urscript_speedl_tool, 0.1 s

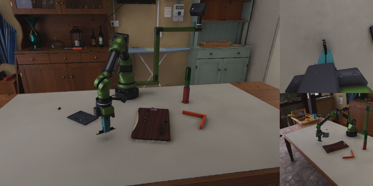R -155 462 742, 0 100 0, -55 0 83, 6. Camera 507, 0 36 93, 100 0 0

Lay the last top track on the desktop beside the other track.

speedl(in_tool([-0.060, -0.015, -0.011, 0.00, 0.00, 0.69]), a=5)
rq_move(244)
